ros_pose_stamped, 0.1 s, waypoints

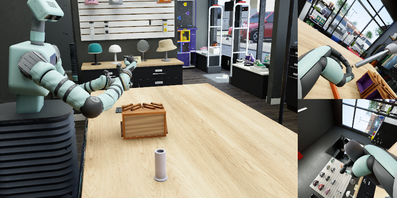R 495 44 351, -28 80 54, 96 27 10, 0, tips 11 45 98, 17 26 96, 5 35 64. L 498 98 175, 17 -98 -7, -98 -17 0, 0, tips 15 -34 90, 16 -44 92, 5 -37 59. Base. Camera 354 -1507 543, 16 95 -27, 99 -17 -3
right_pose: {position: {x: 0.4948, y: 0.0442, z: 0.3508}, orientation: {x: -0.255, y: -0.408, z: -0.549, w: 0.684}}
right_gripper: {position: 0.0000}
right_thumb: {thumb_x: 0.0108, thumb_y: 0.0455, thumb_z: 0.0980}
right_index: {index_x: 0.0173, index_y: 0.0257, index_z: 0.0958}
right_middle: {middle_x: 0.0050, middle_y: 0.0350, middle_z: 0.0641}
left_pose: {position: {x: 0.4976, y: 0.0985, z: 0.1745}, orientation: {x: 0.562, y: -0.470, z: 0.520, w: 0.439}}
left_gripper: {position: 0.0000}
left_thumb: {thumb_x: 0.0149, thumb_y: -0.0336, thumb_z: 0.0903}
left_index: {index_x: 0.0158, index_y: -0.0440, index_z: 0.0918}
left_middle: {middle_x: 0.0054, middle_y: -0.0366, middle_z: 0.0588}
base: {forward: 0.0000, left: 0.0000, turn_left: 0.000}

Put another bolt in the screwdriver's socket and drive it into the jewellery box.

right_pose: {position: {x: 0.4955, y: 0.0458, z: 0.3501}, orientation: {x: -0.260, y: -0.406, z: -0.550, w: 0.682}}
right_thumb: {thumb_x: 0.0198, thumb_y: 0.0586, thumb_z: 0.0920}
right_index: {index_x: 0.0192, index_y: 0.0168, index_z: 0.0890}
right_middle: {middle_x: 0.0051, middle_y: 0.0352, middle_z: 0.0607}
left_pose: {position: {x: 0.4975, y: 0.0983, z: 0.1745}, orientation: {x: 0.563, y: -0.472, z: 0.521, w: 0.435}}
left_thumb: {thumb_x: 0.0146, thumb_y: -0.0354, thumb_z: 0.0894}
left_index: {index_x: 0.0165, index_y: -0.0422, index_z: 0.0909}
left_middle: {middle_x: 0.0052, middle_y: -0.0365, middle_z: 0.0600}
base: {forward: 0.0000, left: 0.0009, turn_left: 0.000}
